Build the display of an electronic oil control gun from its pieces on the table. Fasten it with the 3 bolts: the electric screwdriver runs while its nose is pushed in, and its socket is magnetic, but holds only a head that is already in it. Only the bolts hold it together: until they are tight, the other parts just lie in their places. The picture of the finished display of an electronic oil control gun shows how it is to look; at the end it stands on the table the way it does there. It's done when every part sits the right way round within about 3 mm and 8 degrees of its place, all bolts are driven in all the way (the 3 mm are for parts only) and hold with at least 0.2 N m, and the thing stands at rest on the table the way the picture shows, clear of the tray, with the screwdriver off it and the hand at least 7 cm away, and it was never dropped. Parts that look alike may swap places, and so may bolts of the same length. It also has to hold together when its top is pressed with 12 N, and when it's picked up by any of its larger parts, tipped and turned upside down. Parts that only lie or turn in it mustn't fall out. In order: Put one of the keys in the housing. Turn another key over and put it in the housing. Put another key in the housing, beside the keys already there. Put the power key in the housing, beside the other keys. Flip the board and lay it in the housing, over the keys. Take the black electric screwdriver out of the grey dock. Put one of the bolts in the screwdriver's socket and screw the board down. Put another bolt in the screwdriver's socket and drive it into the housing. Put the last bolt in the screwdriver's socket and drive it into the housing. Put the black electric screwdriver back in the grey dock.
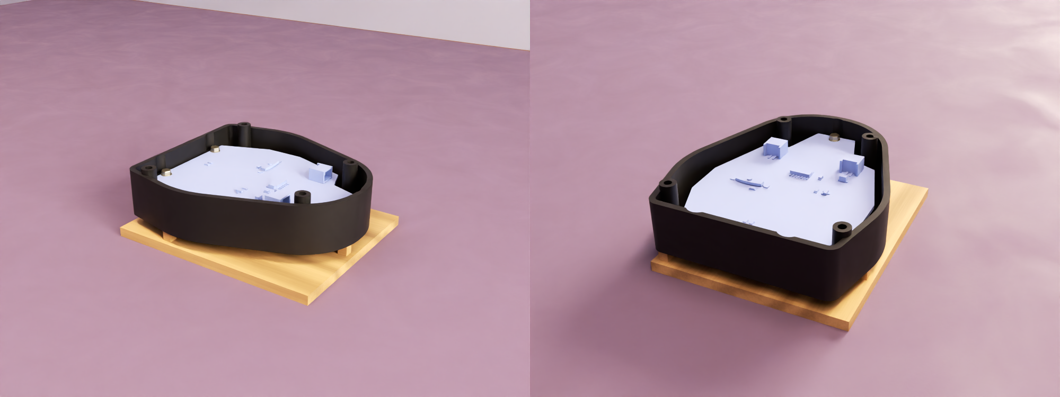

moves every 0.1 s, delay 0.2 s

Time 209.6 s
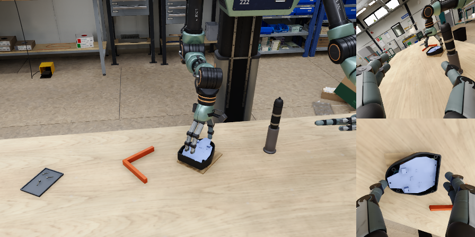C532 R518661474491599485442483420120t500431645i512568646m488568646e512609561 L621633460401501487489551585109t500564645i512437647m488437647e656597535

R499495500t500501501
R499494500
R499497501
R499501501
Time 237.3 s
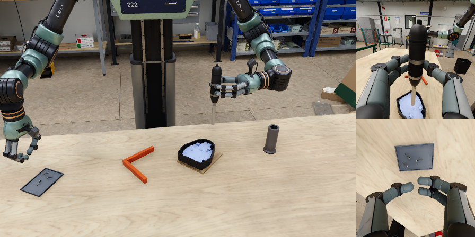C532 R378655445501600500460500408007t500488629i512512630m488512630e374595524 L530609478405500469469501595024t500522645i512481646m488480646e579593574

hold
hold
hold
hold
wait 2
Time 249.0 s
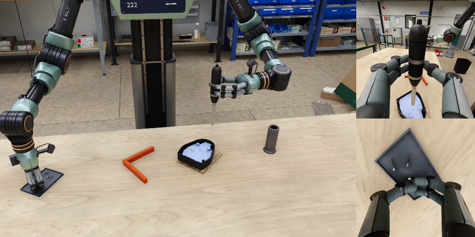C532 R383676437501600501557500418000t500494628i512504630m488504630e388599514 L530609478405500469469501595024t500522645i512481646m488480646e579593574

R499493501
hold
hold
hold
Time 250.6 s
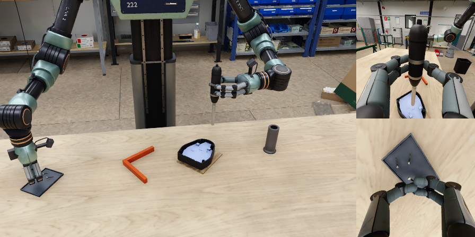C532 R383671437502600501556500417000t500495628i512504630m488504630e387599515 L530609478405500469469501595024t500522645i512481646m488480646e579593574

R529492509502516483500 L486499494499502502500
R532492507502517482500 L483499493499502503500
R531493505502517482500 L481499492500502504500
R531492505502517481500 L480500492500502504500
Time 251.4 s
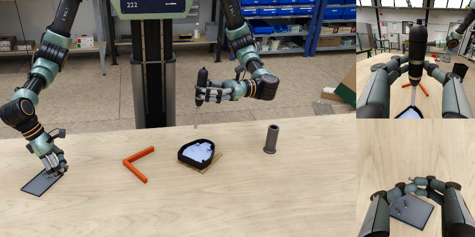C532 R408666442546589495511489401000t500495628i512504630m488504630e383600523 L517609472404491474474499597024t500522645i512481646m488480646e563604565

R532492509502517482500t500503498 L480500490500502504500
R533493509502517482500i500497499m500497499 L480500490500502504500
R533493509502517482500t500504498 L480499491499502504500
R534492509502517481500i500496498m500497498 L479498490499502504500
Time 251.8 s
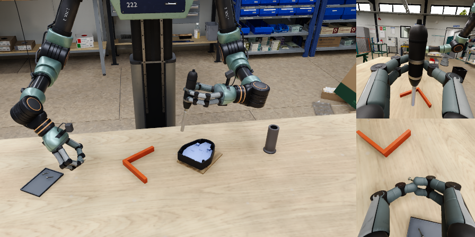C532 R422662445565574484483493402000t500495628i512504630m488504630e382602532 L507610467404485477477499597024t500522645i512481646m488480646e552607559

R532492508502517481500t500505497m500496498 L480498491499503504500
R533493508502517481500t500506497i500495498 L480498491499502504500
R533494509502517482500t500506496i500495497m500496498 L480499491499502504500
R535494509502517482500 L479500492500502504500
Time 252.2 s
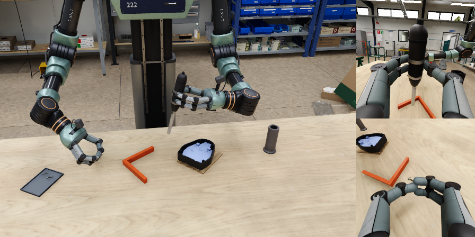C532 R437659448577556468458504409000t500495629i512504630m488503629e386604543 L498610463404478481481498598024t500522645i512481646m488480646e543609552

R534495509502517482500t500505497i500496498 L481500493500502503500
R534493509501517482500 L482500493499502503500
R533491509501515484500 L485500493499502503500
R531489507501512487500 L488500495500501502500
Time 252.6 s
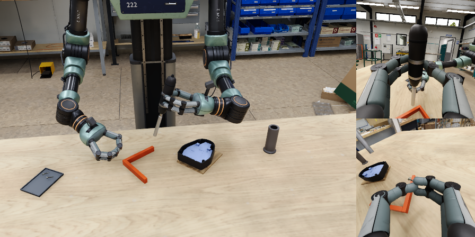C532 R451656451578536449440521423000t500496629i512504630m488503629e398607554 L490610459405473484484498599024t500522645i512481646m488480646e535609546

R527487505501508492500t500504497m500497499 L491499497500501501500
R521486504 L493499498
R512490503
hold
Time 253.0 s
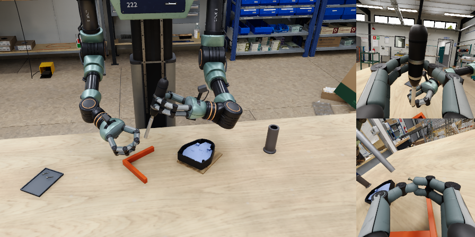C532 R465652453573523436432535435000t500496629i512504630m488503630e412607563 L484610456406469486486498599024t500522645i512481646m488480646e531608541

R501498501 L499499501
L499499501500500501500
hold
hold
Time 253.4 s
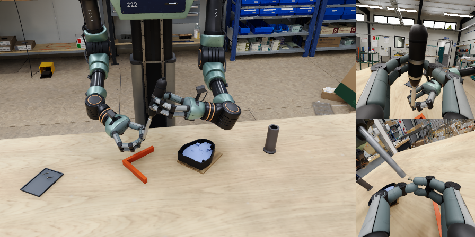C532 R468649454573523435432535436000t500496629i512504630m488503630e416607565 L483610456406470486486498599024t500522645i512481646m488480646e530608540

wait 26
R500498501
R502497502
R505496503
R504496503
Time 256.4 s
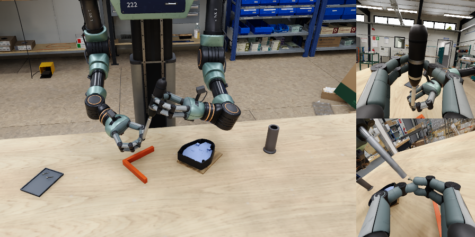C532 R468649454573523435432535435000t500496629i512504630m488503630e416607565 L483610456406469486486498599024t500522645i512481646m488480646e530608540

hold
hold
hold
hold
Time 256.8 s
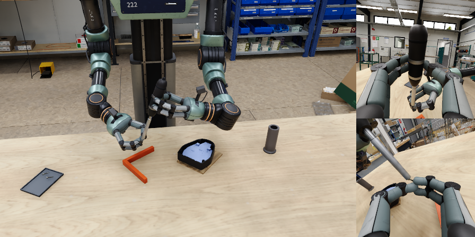C532 R469648454573523435432535435000t500496629i512504630m488503630e417606565 L483610456406469486486498599024t500522645i512481646m488480646e530608540

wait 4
L499499501
hold
L500499501
hold
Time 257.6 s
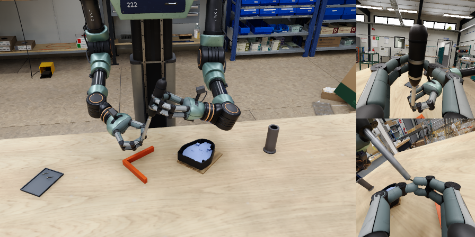C532 R469648454573523435432535435000t500496629i512504630m488503630e417606565 L483610456406469486486498599024t500522645i512481646m488480646e530608540

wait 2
R501499501501500499500
R501499502504501495500
R502499503508502492500 L499500501
R502499503509503491500
R502499502510503491500 L500499502m500522491
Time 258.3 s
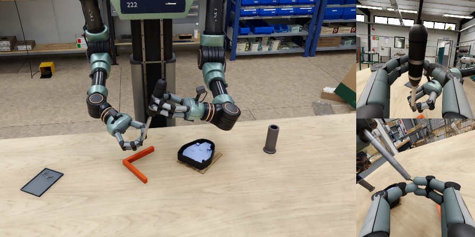C532 R469648455573522436433539437000t500496629i512504630m488503630e417606565 L483611456406469486486498599024t500522645i512481646m488480646e530608540

R502499502510503491500
R502499502509502492500
R501499502507497496500
R500498501505492500500
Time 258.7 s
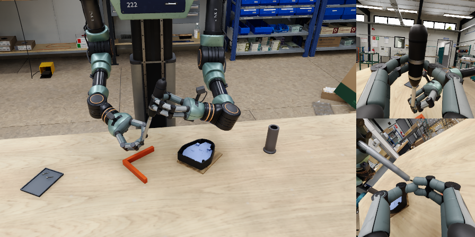C532 R470648455573522436437556447000t500496629i512504630m488503630e418606566 L483611456406469486486498599024t500522645i512481646m488480646e530608540

R499498500504490501500
R499498500504490501500
R500498500504490502500
R500498500504490502500 L500498501
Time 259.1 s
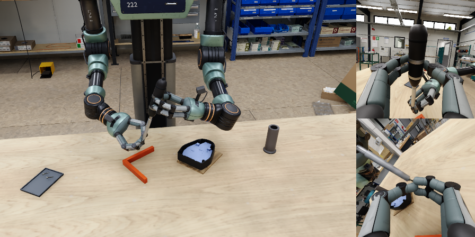C532 R470648456579525444443562447000t500496629i512504630m488503630e414607562 L483611456406469486486498599024t500522645i512481646m488480646e530608540

R500498500504490502500
R500499501504490502500
R500498500504490501500
R500498500505490501500
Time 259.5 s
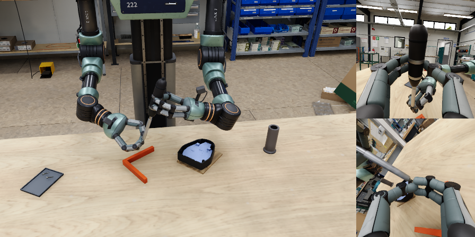C532 R470648456586530458449565443000t500496629i512504630m488503630e411609555 L483611456406469486486498599024t500522645i512481646m488480646e530608540

R499499500505490502500
R499499500504490502500
R499499500504490501500
R499498501504490501500
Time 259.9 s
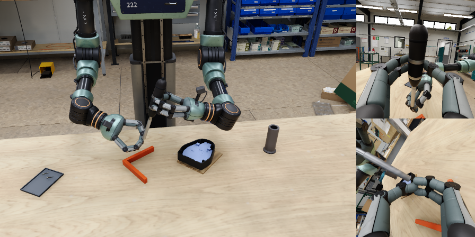C532 R470648456590534473457568440000t500496629i512504630m488503630e408609547 L483611456406469486486498599024t500522645i512481646m488480646e530608540

R500498501504490502500 L499499501
R500499501504490502500
R500499500504490501500
R500499500504490501500
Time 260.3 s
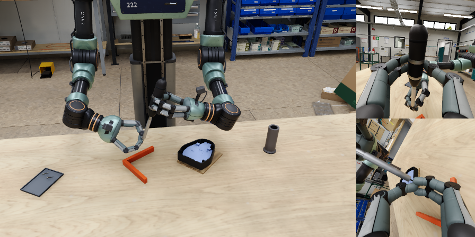C532 R470648456592537489464570439000t500496629i512504630m488503630e408609539 L483611456406469486486498599024t500522645i512481646m488480646e530608540

R500498500504490502500
R500498500504490502500 L500499502
R500498500505490502500
R500498500505490502500
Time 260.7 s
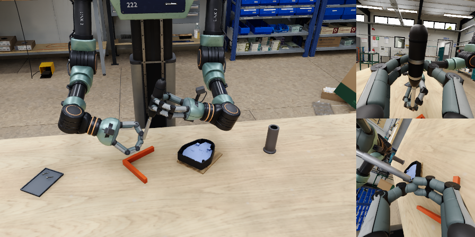C532 R470648456592539505472574439000t500496629i512504630m488503630e409608530 L483611456406469486486498599024t500522645i512481646m488480646e530608540

R500499500504490501500 L500499501
R500499500504490501500
R501499500505490500500
R501499500506491499500
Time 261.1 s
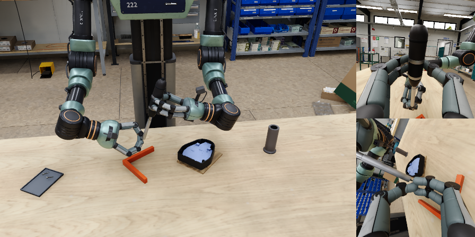C532 R469648456589540521479577440000t500496629i512504630m488503630e411606520 L483611456406469486486498599024t500522645i512481646m488480646e530608540

R501499501507491499500
R500499501507491498500
R500499500507491498500
R500499500507491498500
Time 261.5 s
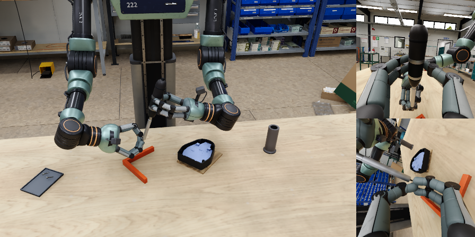C532 R470648456586536537488583445000t500496629i512504630m488503630e414602509 L483611456406469486486498599024t500522645i512481646m488480646e530608540

L500499501
R500499501501498500500
hold
R500498502
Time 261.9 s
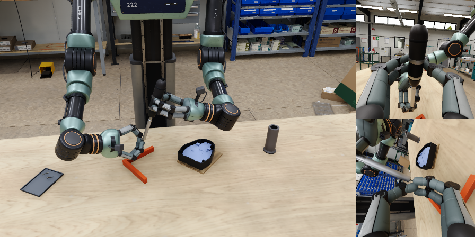C532 R469648456582530549497588452000t500496629i512503630m488503630e417596498 L483611456406469486486498599024t500522645i512481646m488480646e530608540

hold
hold
hold
hold
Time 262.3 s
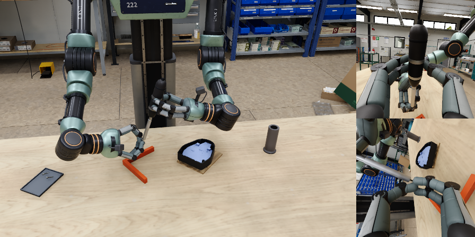C532 R469648456581530550497588452000t500496629i512503630m488503630e417596498 L483611456406469486486498599024t500522645i512481646m488480646e530608540

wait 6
Rt500503498
Ri500498499m500498499
Rt500502499
R500499501499502500500m500499499
R500500502498503500500t500501499i500499499
R499502502498505500500
R499504502498507500500
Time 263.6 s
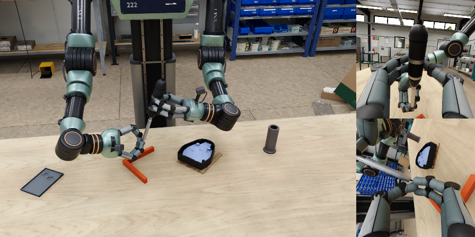C532 R469648456582530549496588452000t500496629i512504630m488503630e416596499 L483611456406469486486498599024t500522645i512481646m488480646e530608540

R498505502498508500500t500502499
R498506502497508499500i500498499
R498506502498507500500
R498505502498507500500
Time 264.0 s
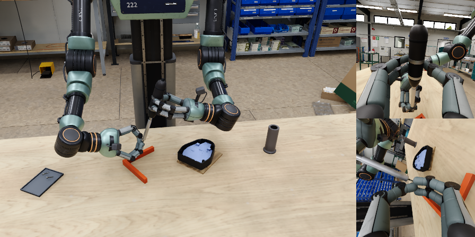C532 R469649456586532540492586449000t500495629i512504630m488504630e414600505 L483611456406469486486498599024t500522645i512481646m488480646e530608540

hold
R500501502499502499500i500500499m500499500
R501499501i500500499
Ri500499500
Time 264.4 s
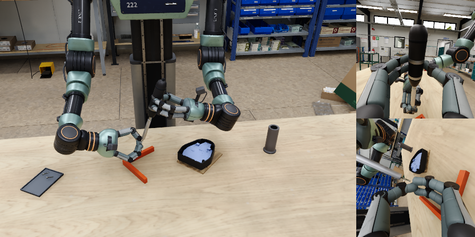C532 R468652456589532531487584448000t500496629i512502630m488504630e412603511 L483611456406469486486498599024t500522645i512481646m488480646e530608540

Ri500499500m500498499
hold
Ri500501500
Ri500501500m500499499
Ri500499500
Ri500499500
hold
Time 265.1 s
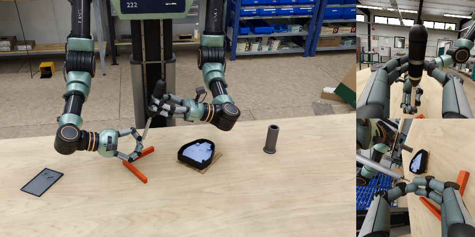C532 R469652456590532531488584448000t500496629i512503630m488504630e412603511 L483611456406469486486498599024t500522645i512481646m488480646e530608540

hold
hold
hold
hold
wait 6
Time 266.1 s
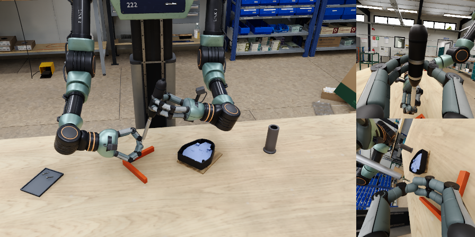C532 R469652456590532531488584448000t500496629i512503630m488504630e412603511 L483611456406469486486498599024t500522645i512481646m488480646e530608540

hold
hold
hold
hold
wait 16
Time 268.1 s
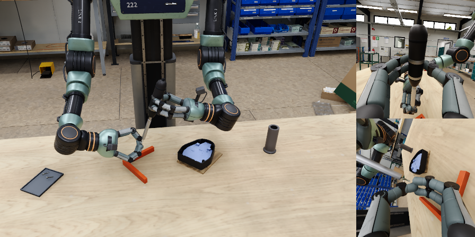C532 R469652456590532531488584448000t500496629i512503630m488504630e412603511 L483611456406469486486498599024t500522645i512481646m488480646e530608540

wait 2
R499499501500501500500t500501500
R493498499498504500500t500498500i500502500m500501500 L500500500500500499500
R487498498496508500500t500497500i500504500m500502500 L501502498500499497500
R486498495492509499500t500487501i500513501m500512501 L501503495500499495500
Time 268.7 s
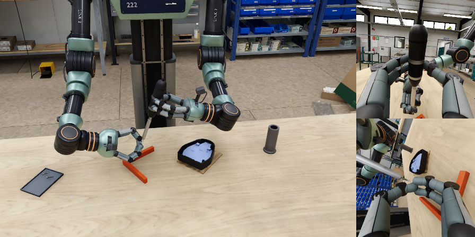C532 R469652456590532530488584448000t500496629i512503630m488504630e412603511 L483611456406469486486498599024t500522645i512481646m488480646e530608540

R490499493487507498500t500495501i500505501m500504501 L501505494501499494500
R504501492480501498500t500490500i500510500m500510500 L502507492501498493500
R517504492475494498500t500497500i500503500m500503500 L502509490501498492500
R525505492472491498500t500489501i500511500m500511500 L503510488502498491500
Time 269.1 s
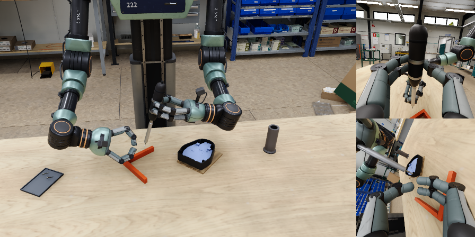C532 R464652453593533517483578440007t500487630i512511631m488511631e407605518 L483613454404475485485498599024t500522645i512481646m488480646e531607539

R526506492472490498500t500498500i500503500m500503500 L504511487502498490500
R526507493472490498500t500491500i500510500m500510500 L504510488502498490500
R525505493473490499500t500499500i500502500m500502500 L503507490501498491500
R525505493473490499500t500491500i500510500m500509500 L503506492501498493500
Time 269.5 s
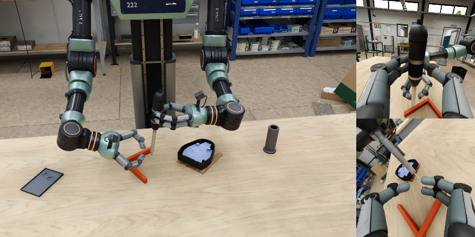C532 R472655449592536513493549413022t500480630i512519631m488519631e413605515 L484618448402488482482498598024t500522645i512481646m488480646e532607536

R523504493475491499500t500498500i500502500m500502500 L502505494501499495500
R518503496481493499500t500490500i500509500m500509500 L501504496501499496500
R512502498487495499500t500490506i500515511m500515511 L500502497500499497500
R505500499493498500500t500482514i500519515m500519515
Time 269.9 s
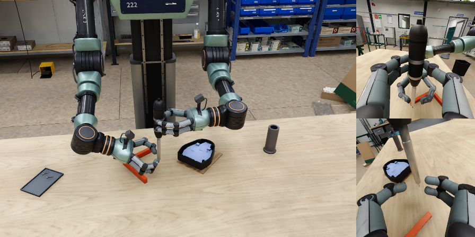C532 R483658446591539512508513401034t500474630i512526631m488525631e420603511 L486622444402499480480498598024t500522645i512481646m488480646e534606533

Rt500474514i500522512m500522512 L499498501500500499500
Rt500473509i500525506m500525506
Rt500471503i500524503m500524503
Ri500516501
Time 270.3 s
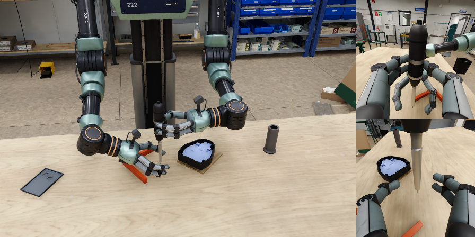C532 R486658445591540511512501401074t500455643i512546645m488545645e422602510 L486623443402502479479498598024t500522645i512481646m488480646e533606533

Rt500489499i500512499m500512499 B499501500
Ri500506499 B493508501
R500499502t500499500 B483519502
B473531504
